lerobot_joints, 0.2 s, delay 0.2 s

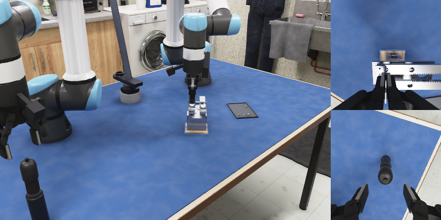R joints -41 -1 106 105 90 -56, 500 -631 249, 0 0 -100, 26 -97 0, 62. L joints 36 14 105 119 89 79, 420 -11 149, -1 -1 -100, -68 73 -1, 2. Camera 1119 -760 592, -68 59 -44, 66 75 -1
{"right_j1.pos": -41.4, "right_j2.pos": -1.4, "right_j3.pos": 106.0, "right_j4.pos": 104.7, "right_j5.pos": 90.2, "right_j6.pos": -56.3, "right_grip.pos": 73, "left_j1.pos": 36.1, "left_j2.pos": 13.6, "left_j3.pos": 105.0, "left_j4.pos": 118.7, "left_j5.pos": 89.4, "left_j6.pos": 79.1, "left_grip.pos": 2}

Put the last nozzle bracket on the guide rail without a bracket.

{"right_j1.pos": -41.4, "right_j2.pos": -1.4, "right_j3.pos": 106.0, "right_j4.pos": 104.7, "right_j5.pos": 90.2, "right_j6.pos": -56.3, "right_grip.pos": 73, "left_j1.pos": 36.1, "left_j2.pos": 13.8, "left_j3.pos": 105.2, "left_j4.pos": 119.2, "left_j5.pos": 89.4, "left_j6.pos": 79.1, "left_grip.pos": 0}
